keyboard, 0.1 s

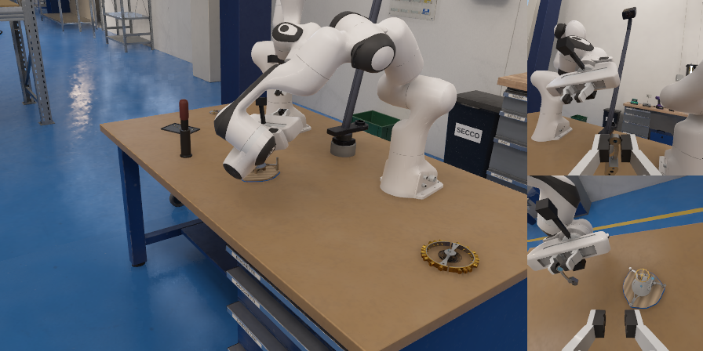R 67 420 1667, -46 66 -59, -59 27 76, 20. L 70 450 1521, 53 -42 73, 76 -15 -64, 11. Camera 713, 1 40 92, 100 -2 0

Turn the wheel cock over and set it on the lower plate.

R> d13 f8 s15 i1 q5 j8 z3 L> x4
